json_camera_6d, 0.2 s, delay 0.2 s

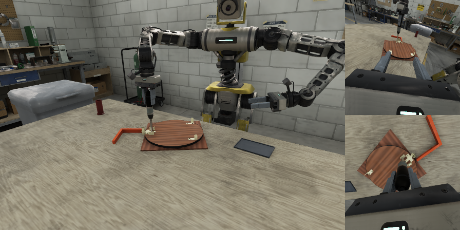R -108 -63 950, 4 93 37, -87 -15 47, 31. L 352 -51 902, -96 10 25, 19 -37 91, 60. Base. Camera 481, -4 -93 -37
{"right": {"position": [-0.108, -0.063, 0.950], "rotation": [-0.492, 0.339, -0.802, -0.870, -0.153, 0.469], "gripper": 0.031}, "left": {"position": [0.352, -0.051, 0.902], "rotation": [-0.185, -0.922, -0.341, 0.194, -0.374, 0.907], "gripper": 0.060}, "base": [0.000, 0.000, 0.000]}

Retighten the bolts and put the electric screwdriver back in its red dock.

{"right": {"position": [-0.118, -0.061, 0.950], "rotation": [-0.492, 0.340, -0.802, -0.870, -0.153, 0.469], "gripper": 0.021}, "left": {"position": [0.352, -0.051, 0.902], "rotation": [-0.184, -0.923, -0.339, 0.195, -0.372, 0.907], "gripper": 0.060}, "base": [0.000, 0.000, 0.000]}
